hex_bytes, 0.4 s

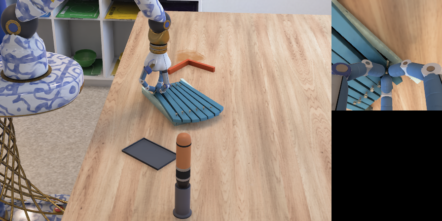R -33 867 1718, -5 100 -1, -64 -2 77, 9, tips 0 -13 133, 10 6 133, -11 6 132. Base. Camera 903, 0 48 88, 100 0 0

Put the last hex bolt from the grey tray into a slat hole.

7FE801813800800800EFA800800800800800800800800800800800800
